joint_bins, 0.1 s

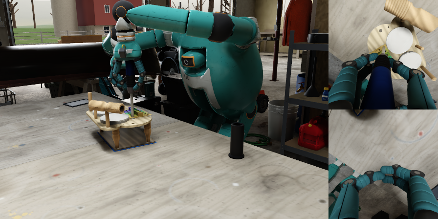R joints 84 54 -48 114 -97 105 -61, 451 -140 132, 0 0 -100, 70 -71 0, 0, tips 0 -5 128, 12 3 129, -12 4 130. L joints 106 50 -63 72 -89 102 0, 594 169 201, -4 0 -100, 70 -72 -3, 17, tips 0 18 144, 12 -18 146, -12 -14 147. Torso joints 416. Base. Camera 1105 1008 383, -59 -76 -26, -79 62 -3

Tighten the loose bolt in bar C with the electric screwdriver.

128 128 128 128 128 128 128 0 128 128 128 128 128 128 128 128 128 129 128 128 128 128 129 128 4 128 128 128 128 128 128 128 128 128 128 128 128 128
